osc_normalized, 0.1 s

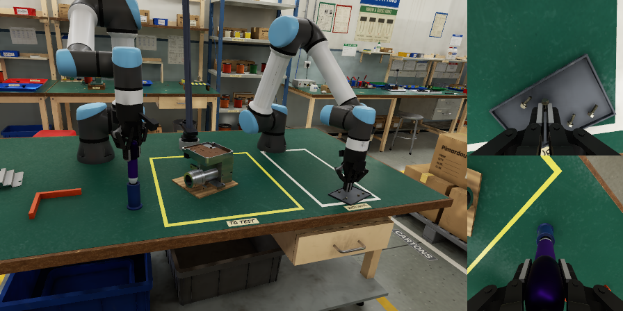R 511 -278 192, 0 0 -100, 70 -71 0, 34. L 583 491 38, 0 -1 -100, 18 98 -1, 3. Camera 1445 -292 544, -88 32 -36, 32 95 7

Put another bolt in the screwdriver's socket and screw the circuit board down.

[-0.001, 0.000, 0.138, 0.000, 0.000, 0.000, 0.44, -0.023, -0.096, 0.067, -0.043, 0.025, 0.106, 0.99]
